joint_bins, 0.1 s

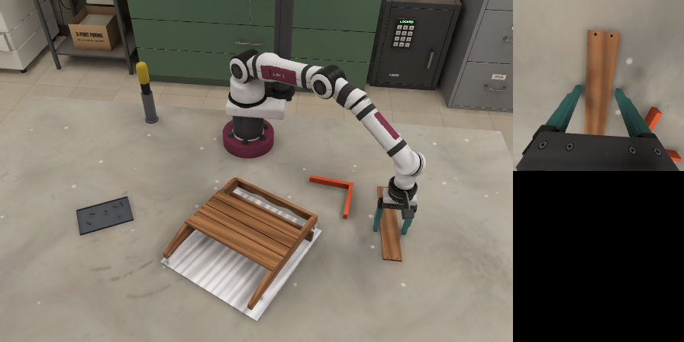R joints -53 70 49 -20 72 -146, 331 441 12, 0 0 -100, -1 -100 0, 65. Camera 1177 185 997, -72 -10 -69, -13 99 0

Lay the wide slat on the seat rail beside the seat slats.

128 128 128 128 128 126 81
